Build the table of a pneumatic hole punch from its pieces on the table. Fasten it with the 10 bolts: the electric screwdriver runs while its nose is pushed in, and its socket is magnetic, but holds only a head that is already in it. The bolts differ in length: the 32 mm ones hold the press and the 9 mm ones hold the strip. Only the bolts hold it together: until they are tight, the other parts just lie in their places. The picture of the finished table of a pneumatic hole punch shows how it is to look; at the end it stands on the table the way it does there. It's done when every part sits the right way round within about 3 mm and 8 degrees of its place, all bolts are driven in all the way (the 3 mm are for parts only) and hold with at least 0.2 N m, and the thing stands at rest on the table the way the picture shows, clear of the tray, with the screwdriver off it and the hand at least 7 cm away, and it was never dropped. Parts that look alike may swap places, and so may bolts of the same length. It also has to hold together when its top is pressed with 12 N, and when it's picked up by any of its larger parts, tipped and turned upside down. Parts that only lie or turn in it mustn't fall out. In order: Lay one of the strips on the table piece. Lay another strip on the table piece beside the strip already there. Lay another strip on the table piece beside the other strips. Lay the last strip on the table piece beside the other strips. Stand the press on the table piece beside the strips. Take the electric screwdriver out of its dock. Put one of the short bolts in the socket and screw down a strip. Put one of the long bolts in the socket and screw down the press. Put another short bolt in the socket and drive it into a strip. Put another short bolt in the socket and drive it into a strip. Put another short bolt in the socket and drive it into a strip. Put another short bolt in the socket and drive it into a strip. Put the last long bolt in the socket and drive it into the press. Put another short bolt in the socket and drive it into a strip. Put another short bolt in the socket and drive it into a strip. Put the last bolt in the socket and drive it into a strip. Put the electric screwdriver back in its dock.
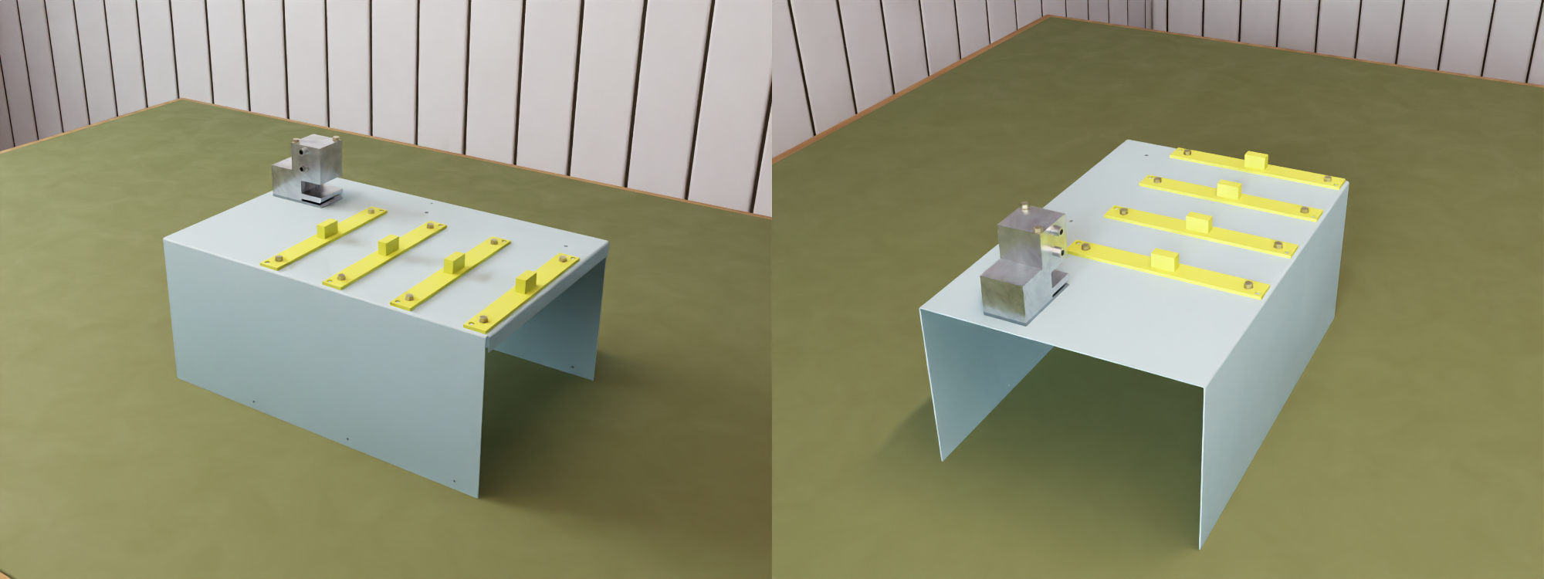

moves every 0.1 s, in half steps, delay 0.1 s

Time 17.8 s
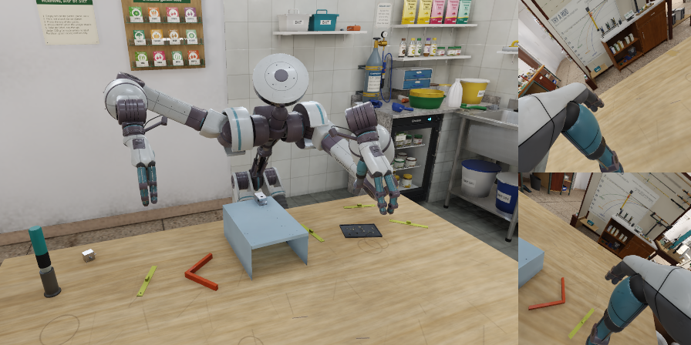C522 R416607496500600500534500406119t521487652i530630654m506630655e362548625 L585612489500600500466500594119t521513652i530370654m506370654e622639580

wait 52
L500502500
R500502500
hold
Re498488498 Le500494508
hold
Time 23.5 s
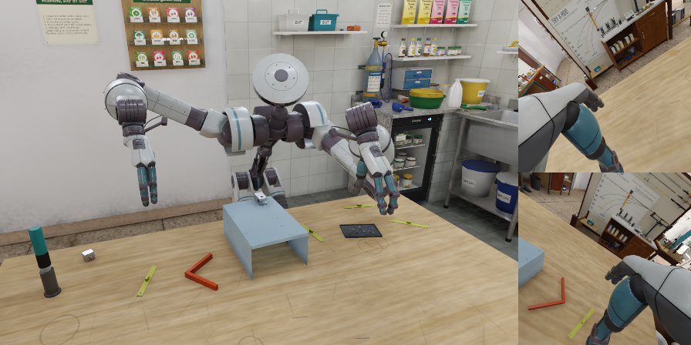C522 R416607496500600500534500406119t521487652i530630654m506630655e362548625 L585612489500600500466500594119t521514652i530370654m506370654e622639580

Re496480498 Le501490512
hold
Re494478498 Le501486516
Re494478494 L500506500e501488518
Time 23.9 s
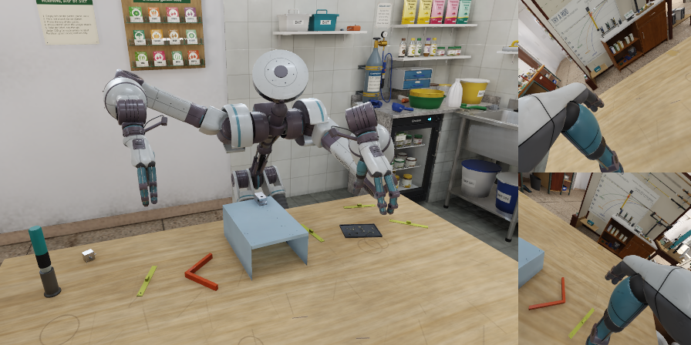C522 R416607496500600500534500406119t521487652i530630654m506630655e361545625 L585612489500600500466500594119t521514652i530370654m506370654e622637582

Re494470496 Le501482520
Re494474494 Le501488520
R500504500e494476494 Le501486518
Re494474494 Le501484518
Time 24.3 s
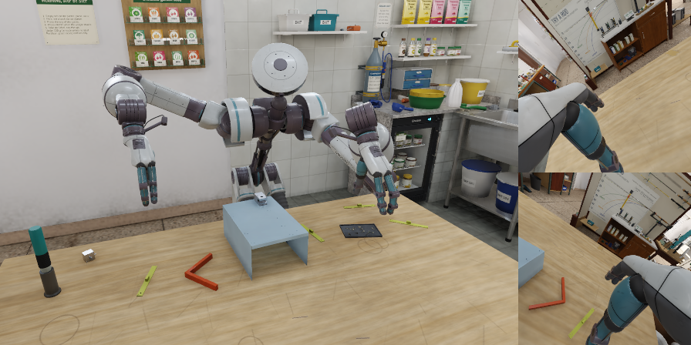C522 R416607496500600500534500406119t521487652i530630654m506630655e360540624 L585612489500600500466500594119t521514652i530370654m506370654e623635585

Re494472494 Le501484520
Re494470494 Le501482520
Re494470492 Le501480522
Re494470492 L500502500e501480522
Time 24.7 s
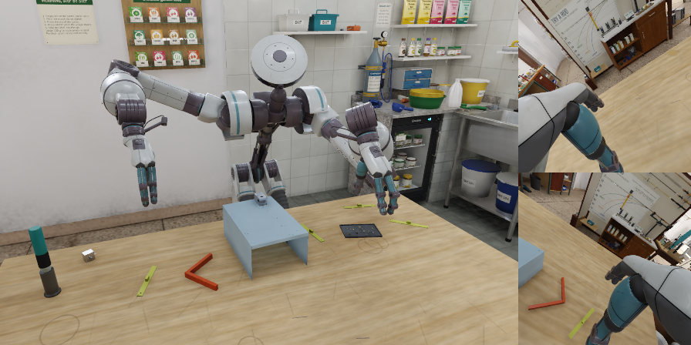C522 R416607496500600500534500406119t521487652i530630654m506630655e359535623 L585612489500600500466500594119t521514652i530370654m506370654e623631589

R500502500e493470492 Le501478524
Re493470490 Le501476524
Re493472490 Le500474526
Re493474490 Le500474526
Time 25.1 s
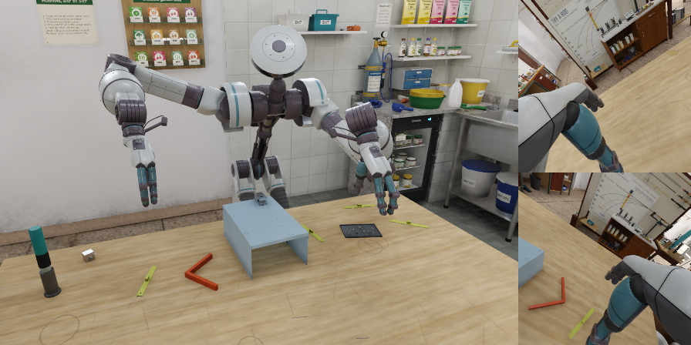C522 R416607496500600500534500406119t521487652i530630654m506630655e358529621 L585613489500600500466500594119t521514652i530370654m506370654e623627593

Re491476489 L500502500e498472526
Re491478489 Le498470528
Re491480489 Le498470528
Le496470528
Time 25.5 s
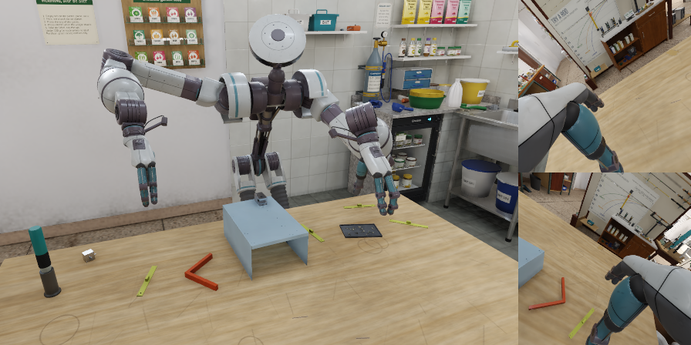C522 R416607496500600500534500406119t521487652i530630654m506630655e356524619 L585613489500600500466500594119t521514652i530370654m506370654e623621598

Le496470526
L500502502e496468526
Le497468524
L500498500e495468524
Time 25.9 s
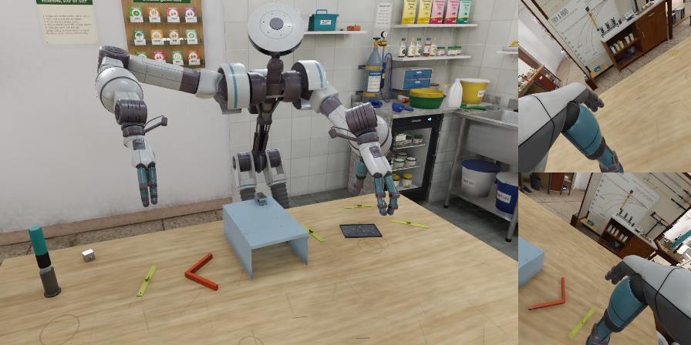C522 R416607496500600500534500406119t521487652i530630654m506630655e354521617 L585613489500600500466500594119t521514652i530370654m506370654e622615604

Le495470522
R500498500 Le495470520
L502498500e495474518
R500496500 Le495476516
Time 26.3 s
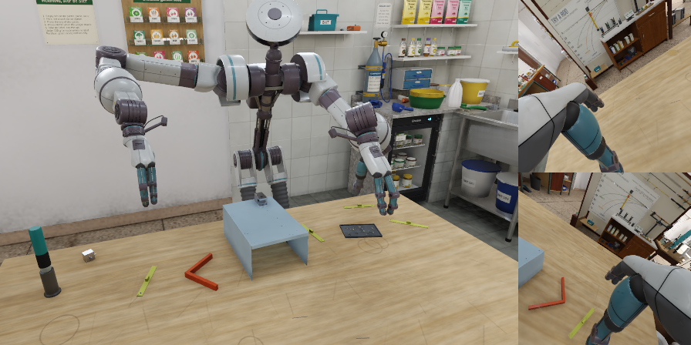C522 R416607496500600500534500406119t521487652i530630654m506630655e352522616 L585613489500600500466500594119t521514652i530370654m506370654e621607609

L500496502e495478514
L500496500
L500496500e498486508
R502498500 L500498500
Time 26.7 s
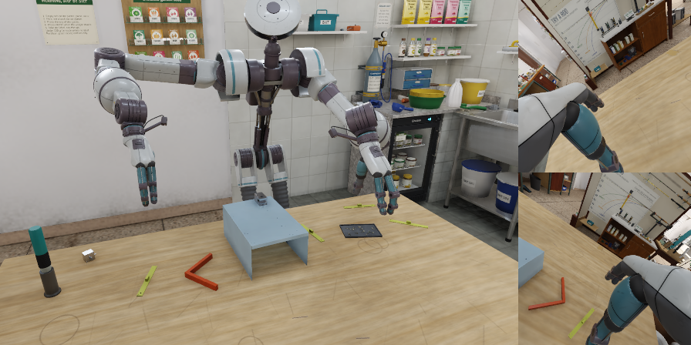C522 R416607496500600500534500406119t521487652i530630654m506630655e351523616 L585612489500600500466500594119t521514652i530370654m506370654e620604611

hold
R500500502
hold
hold
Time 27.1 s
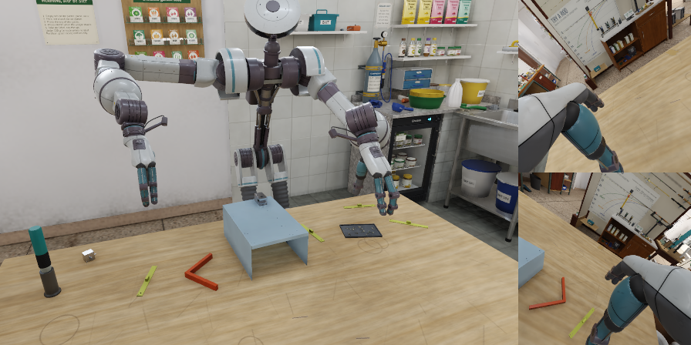C522 R416607496500600500534500406119t521487652i530630654m506630654e351523616 L585613489500600500466500594119t521514652i530370654m506370654e620603611

hold
hold
hold
hold
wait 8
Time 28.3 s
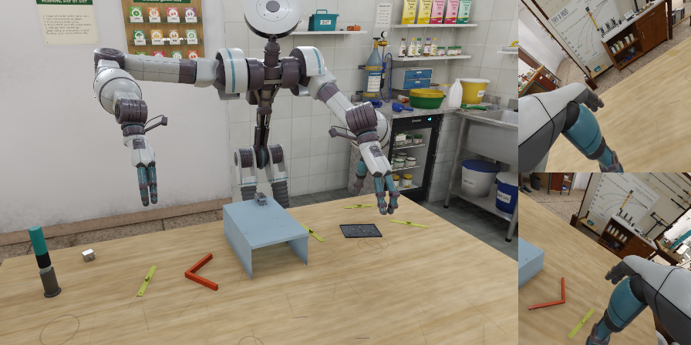C522 R416607496500600500534500406119t521487652i530630654m506630654e351523616 L585612489500600500466500594119t521514652i530370654m506370654e620603611

hold
hold
hold
hold
hold
hold
hold
L500500500
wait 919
Li499500500m500510500
Li496500500m500537493
Li493500499m501564468
Li493500499m502558450
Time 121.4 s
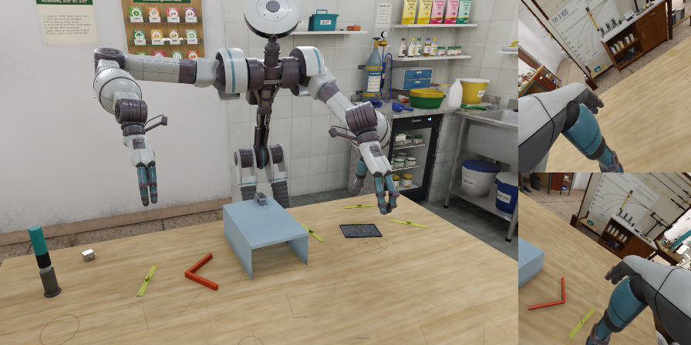C522 R416607496500600500534500406119t521487652i530630654m506630654e351523616 L585612489500600500466500594114t521514652i528371654m506387653e620603611

Lm503532451
hold
Lm501502489
Lm500501496
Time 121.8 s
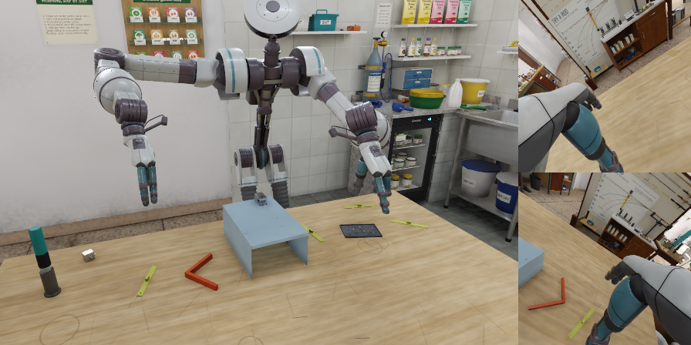C522 R416607496500600500534500406119t521487652i530630654m506630654e351523616 L585612489500600500466500594085t521514652i521371653m508445597e620603611

hold
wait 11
Lt500497501i500503501
L500502502
L498504506500502500500
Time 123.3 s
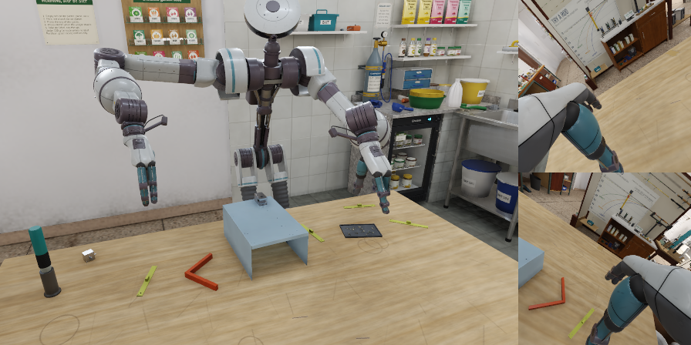C522 R416607496500600500534500406119t521487652i530630654m506630654e351523616 L585612489500600500466500594083t522512652i521372653m508446593e620603611

L495510514500508500500
L489518523500514500500t500498500i500507501
L482530539500520500500t500494500i500510501
L473540550500528500500t500492500i500511500
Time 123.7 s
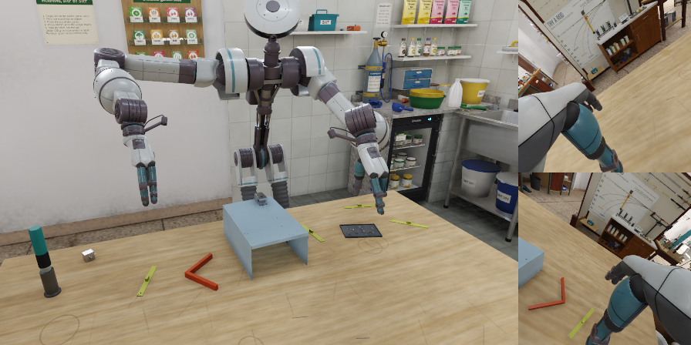C522 R416607496500600500534500406119t521487652i530630654m506630654e351523616 L584615493500600500472500596076t522509653i521378654m508446593e621605614

L470548564500534500500t500491500i500510500
L466552572500538502500t500490500i500510500e532532566
L465556576502540502500t500490500i500510497
L465556576502542502500t500489500i501510491
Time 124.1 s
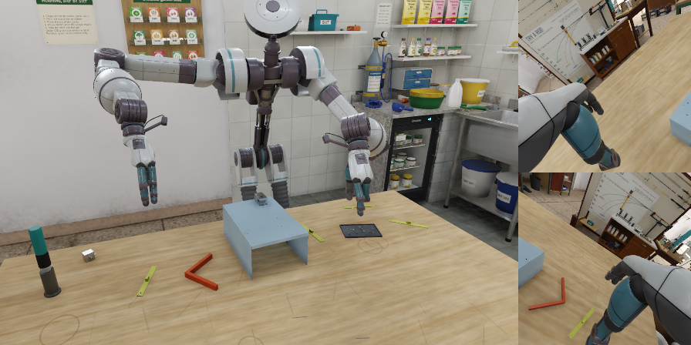C522 R416607496500600500534500406119t521487652i530630654m506630654e351523616 L577624506501600499496501600057t522497653i522393654m508446593e626612625

L463560578502542502500t500490497i502510487
L463558578500542502500t501490490i503509485
L463554576500542502500t502489483i502508490
L463556576500542504500t502492484i502509495
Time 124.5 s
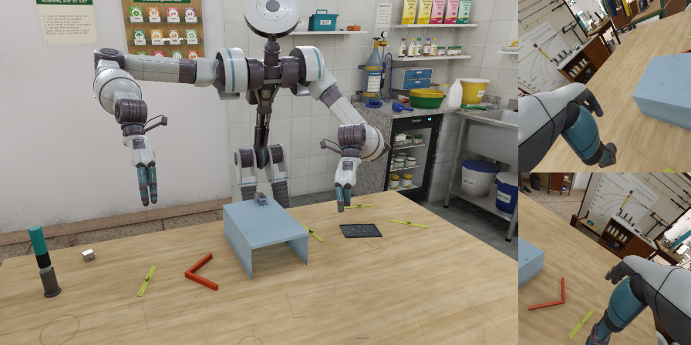C522 R416607496500600500534500406119t521487652i530630654m506630654e351523616 L570636521501600498525501597035t523482646i524408638m508446593e632617638

L465556576500542504500t501492490i501509499
L467560576500542504500t500492496i501510500
L465560576500542502500t500491499i501510500
L466562572500542502500t500493500i501511500
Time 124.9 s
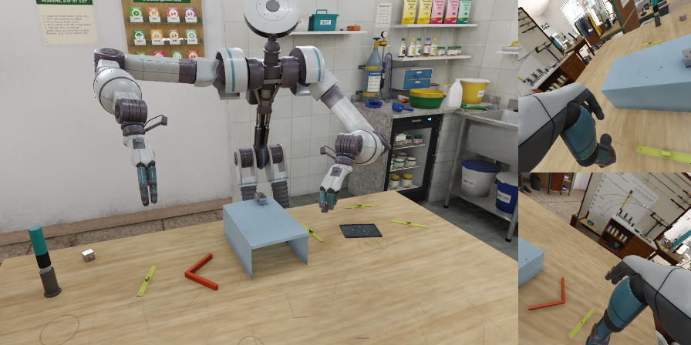C522 R416607496500600500534500406119t521487652i530630654m506630654e351523616 L563647536499600497551503586018t524471633i526419635m508446593e637621650

L470564566500542502500t500493500i501505500
L474568559500538504500t500492500i501504500
L479572547500534504500t500491500i500502500
L484570533500528502500t500495500i500501500
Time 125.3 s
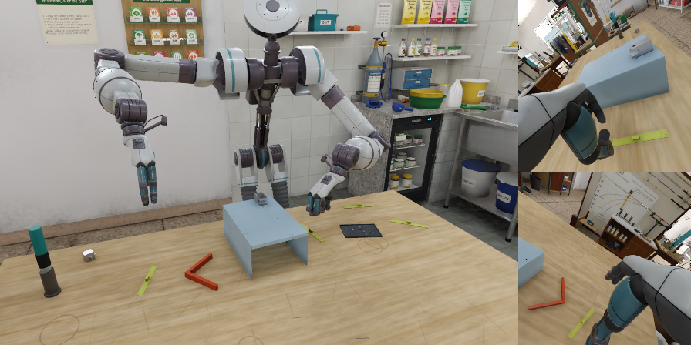C522 R416607496500600500534500406119t521487652i530630654m506630654e351523616 L557660549497600497573504569004t524461634i527427636m508446593e640622659

L491564519500520502500t500500498i500505498m500500499
L495552510500512502500t501493495i502511494m500500496
L498536504500506500500t502488493i503514492
L498522502t501490496i502508496m501500496
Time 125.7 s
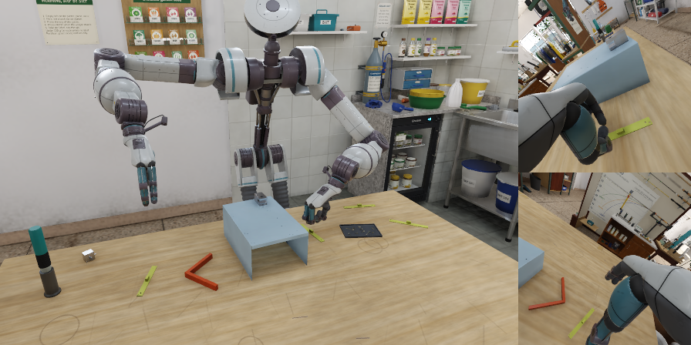C522 R416607496500600500534500406119t521487652i530630654m506630654e351523616 L555672553496600497581505559000t525455630i529436631m508446590e639624663

L498512502500502500500t499502503i498491505m500500503
Lm500500505
Lt499502503
hold
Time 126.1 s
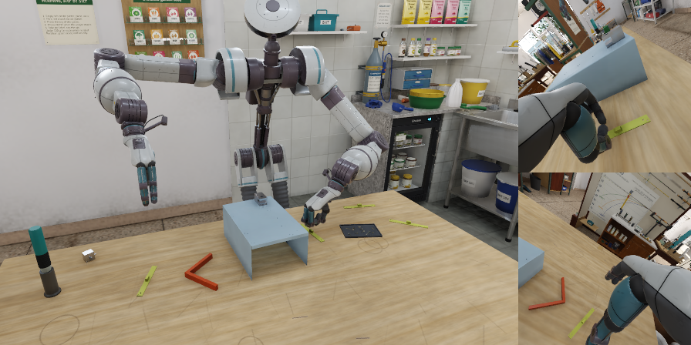C522 R416607496500600500534500406119t521487652i530630654m506630654e351523616 L555674553496600497582505558000t524454632i527430635m508446592e639625663

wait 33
Lt500502500i499498500
L502502500t500503500i499497500
Li500498500
hold
L498502500
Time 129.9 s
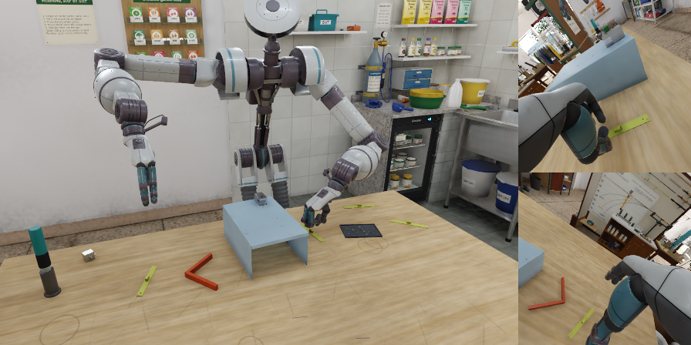C522 R416607496500600500534500406119t521487652i530630654m506630654e351523616 L555674553496600497582505558001t524457633i527426636m508446593e639625663

L498506504
L496512508502498500500
L493518512
L493524512
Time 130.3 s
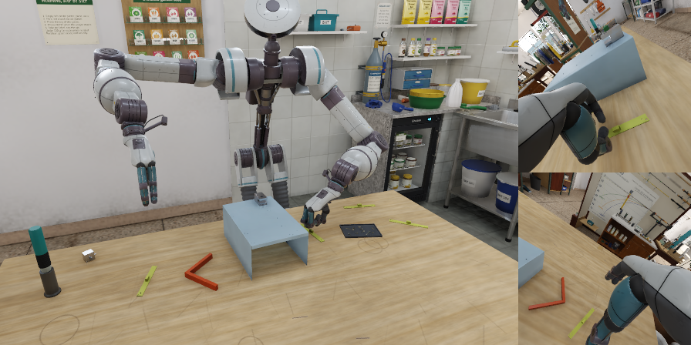C522 R416607496500600500534500406119t521487652i530630654m506630654e351523616 L554675554496600497581505558001t524458633i527426636m508446593e639625664

L493526512
L495526510t500499500i500501500
L496522508500498500500
L498518506
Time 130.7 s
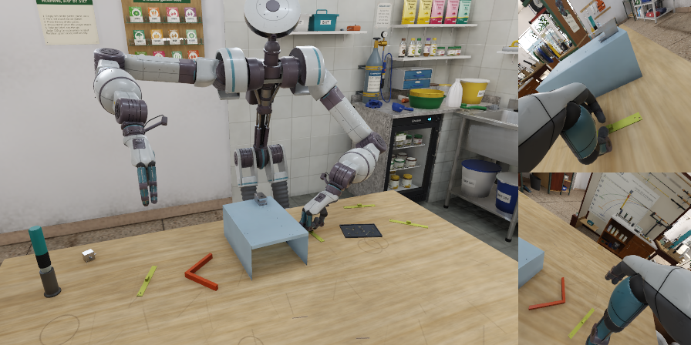C522 R416607496500600500534500406119t521487652i530630654m506630654e351523616 L553680556496600498581504558001t524457633i527426636m508446593e637627666

L498512502
L500506500
L500502500
hold
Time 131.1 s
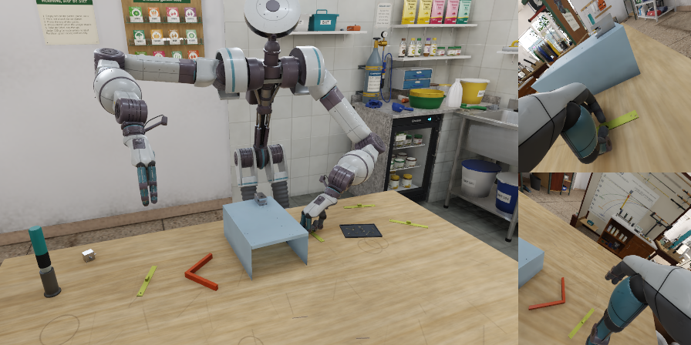C522 R416607496500600500534500406119t521487652i530630654m506630654e351523616 L553683557496600498581504559000t524457633i527427636m508446593e637628667

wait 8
L500502500
hold
Li500501500
Lt500496500i500504500
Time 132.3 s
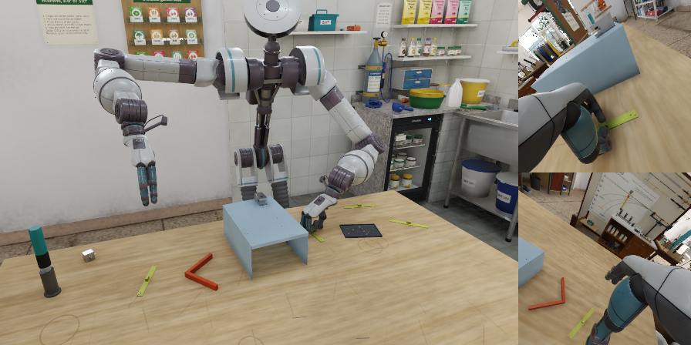C522 R416607496500600500534500406119t521487652i530630654m506630654e351523616 L553683557496600498581504559000t524457633i527427636m508446593e637628667

Lt500495500i500505500
Li501505500
Lt500500499i500501499
Lt501497497i501504497m500500498
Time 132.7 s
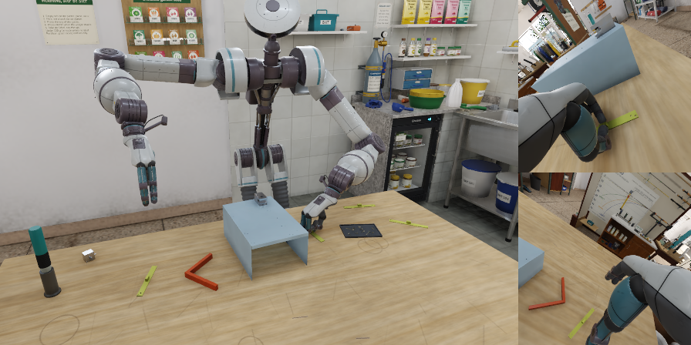C522 R416607496500600500534500406119t521487652i530630654m506630654e351523616 L553683557496600498581505559000t524454634i527430636m508446593e637628667

Lt501494496i501506496m500501496
Lt501493496i501507496
L500500500t501493497m500500496
L500502500m500500496
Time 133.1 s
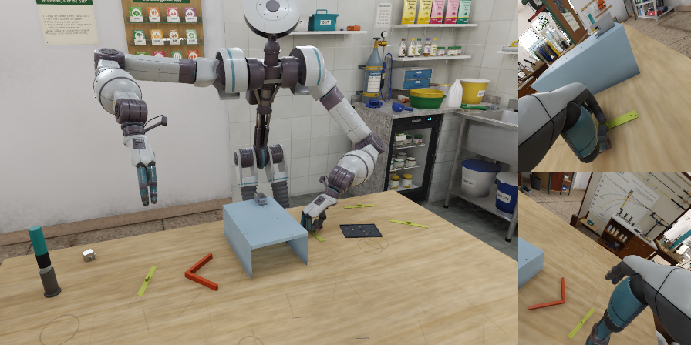C522 R416607496500600500534500406119t521487652i530630654m506630654e351523616 L553683557496600498581504559000t524454632i527431635m509447589e637628667

Lm500500496
L500502500m500500496
Lm500500496
Lm500500496
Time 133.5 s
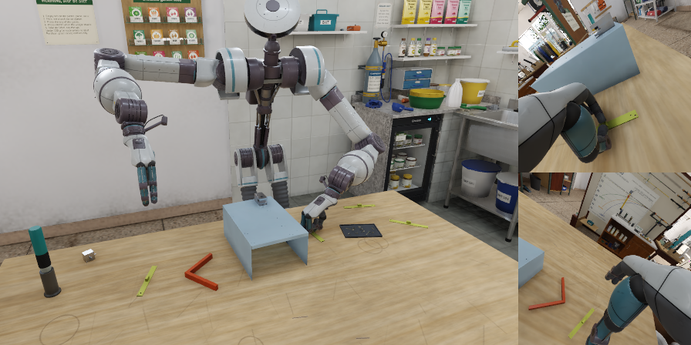C522 R416607496500600500534500406119t521487652i530630654m506630654e351523616 L553684557496600498581505559000t524454632i527431635m509446584e637628667

Lm500500497
Lm500499497
hold
Lm500498499
Lm500499499
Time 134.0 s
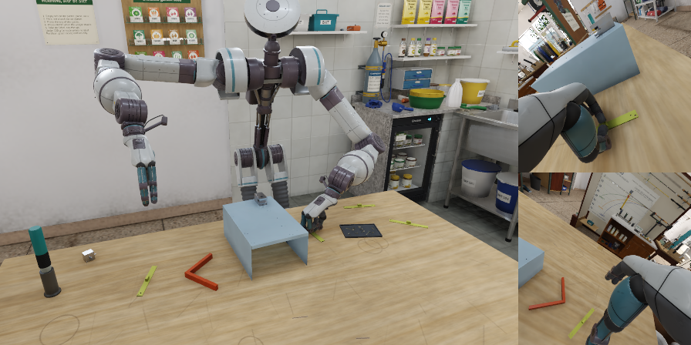C522 R416607496500600500534500406119t521487652i530630654m506630654e351523616 L553684557496600498581505559000t524454632i527431635m509445579e637628667

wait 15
L500500500
L500496500
L500488500
L498474498500498500500
L498462494500494500500
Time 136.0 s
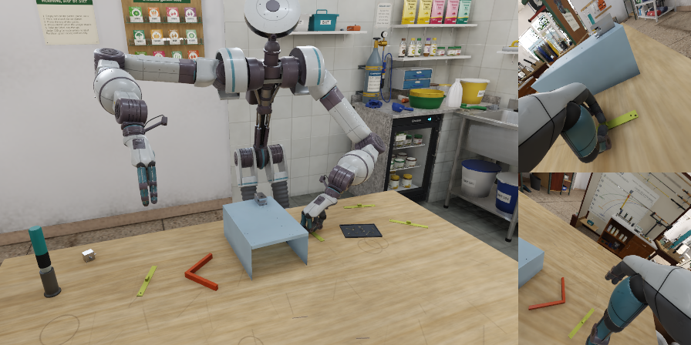C522 R416607496500600500534500406119t521487652i530630654m506630654e351523616 L553683557496600498581504559000t524454632i527431635m509444578e637628667

L494446492500488500500
L493432490500482498500
L487418483502472498500
L483406477502464498500
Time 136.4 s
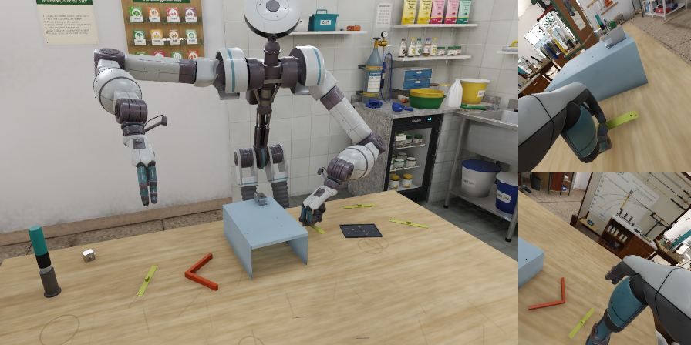C522 R416607496500600500534500406119t521487652i530630654m506630654e351523616 L552672556497600497576504565000t524454632i527431635m509444578e637627666

L480400473502458498500
L480398469502456498500
L476402462502456498500
L473410454502454498500
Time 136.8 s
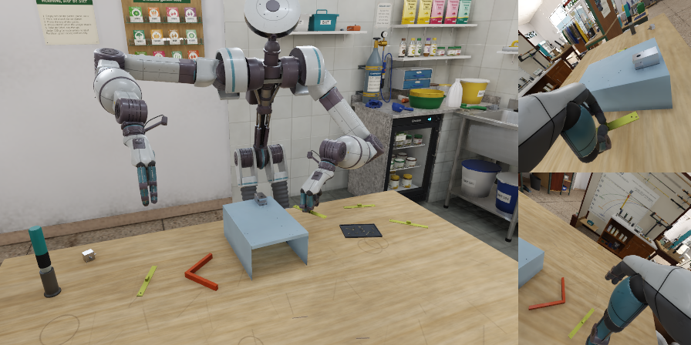C522 R416607496500600500534500406119t521487652i530630654m506630654e351523616 L549653550498600498555503583000t524454632i527431635m509444578e633628659

L463428446500454496500
L456446435500454496500
L448466425498456498500
L441482414498456498500
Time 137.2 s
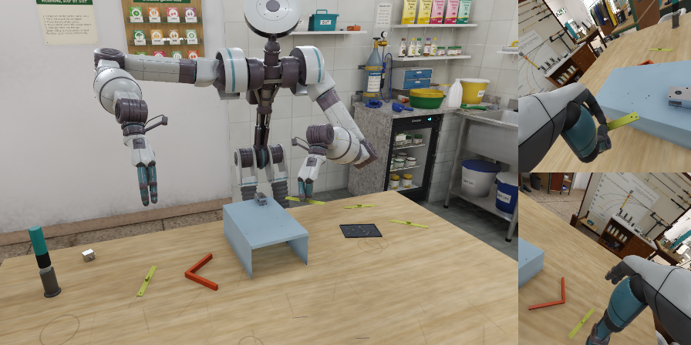C522 R416607496500600500534500406119t521487652i530630654m506630654e351523616 L542638540499600499526501596000t524454632i527431635m509444578e620630644

L437496410496454498500
L435500408494454498500
L437500408492456496500
L437498408490456495500
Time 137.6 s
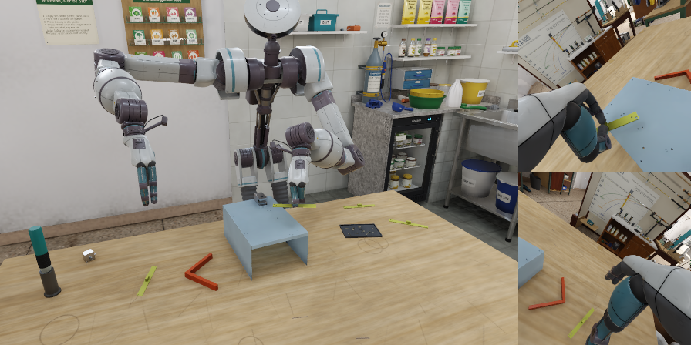C522 R416607496500600500534500406119t521487652i530630654m506630654e351523616 L531635522499600498495502600000t524454632i527431635m509444578e599631628

L437502410490456497500
L439508416490458497500e420458431
L446516427492464498500e456442429
L460522439492472498500e482436435
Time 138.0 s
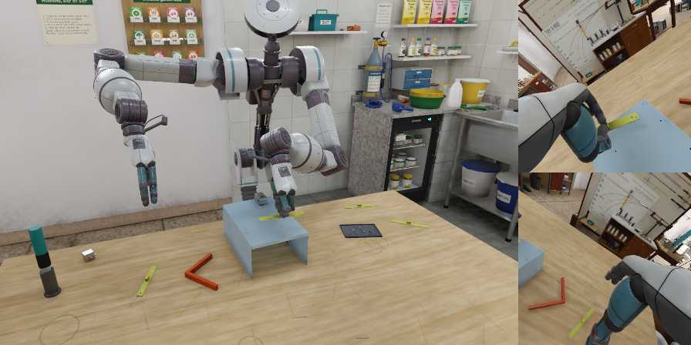C522 R416607496500600500534500406119t521487652i530630654m506630654e351523616 L518636504501600493465507594000t524454632i527431635m509444578e579626614

L472532458496480498500e493450451
L481534475496488500500e502462466
L491530487498494500500e509476481
L498522494e513484489
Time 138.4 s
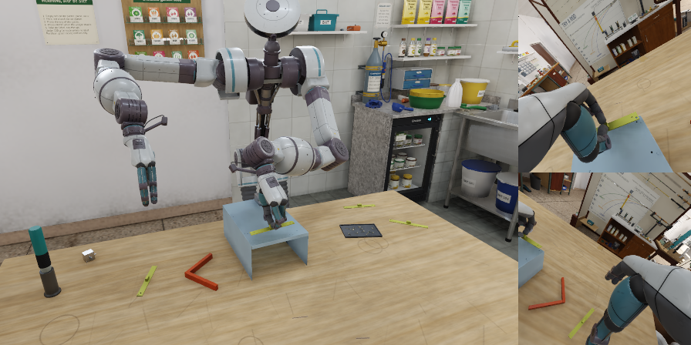C522 R416607496500600500534500406119t521487652i530630654m506630654e351523616 L512641495504599491451510587000t524454632i527431635m509444578e576615603

L500514496e513486491
L500508498e515486491
hold
hold
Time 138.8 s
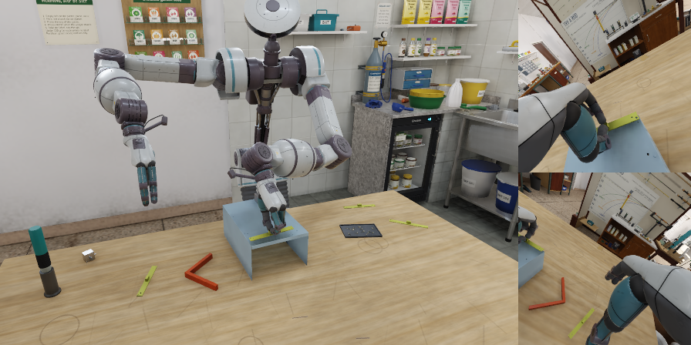C522 R416607496500600500534500406119t521487652i530630654m506630654e351523616 L512644494505599490450511586000t524454632i527431635m509444578e579612601

L500500500
hold
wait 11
Lt502493497
hold
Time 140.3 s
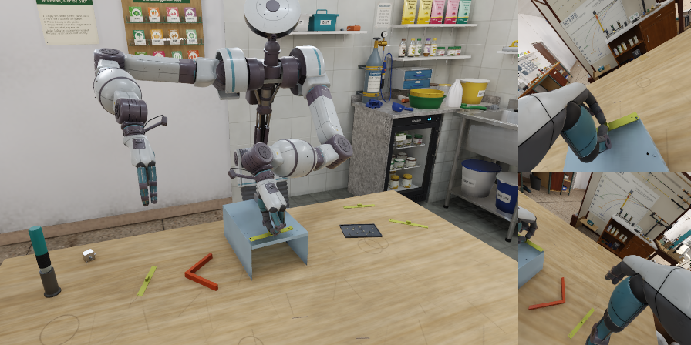C522 R416607496500600500534500406119t521487652i530630654m506630654e351523616 L512644494504599490450511586000t524454632i527431635m509444578e579612601

hold
hold
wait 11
Li501506497
hold
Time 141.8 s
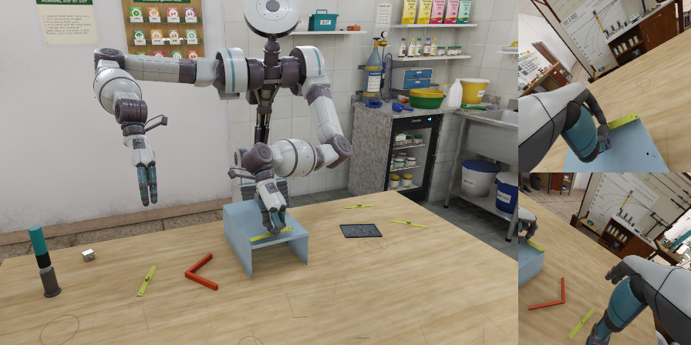C522 R416607496500600500534500406119t521487652i530630654m506630654e351523616 L512644494504599490450511586000t524454633i527431635m509444578e579612601

hold
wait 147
Le506492494
Le512486493
L502502500498500502500e518484493
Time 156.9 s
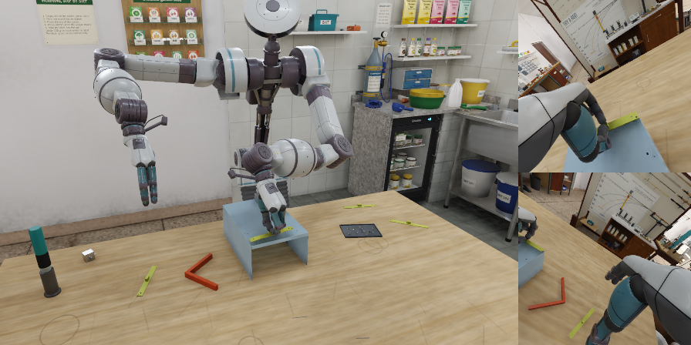C522 R416607496500600500534500406119t521487652i530630654m506630654e351523616 L511644494504599490450511586000t524453633i527430635m509444578e580611601

L504506500498500504500e520488495
L506512500
L504512498498502504500
L502512498498502504500
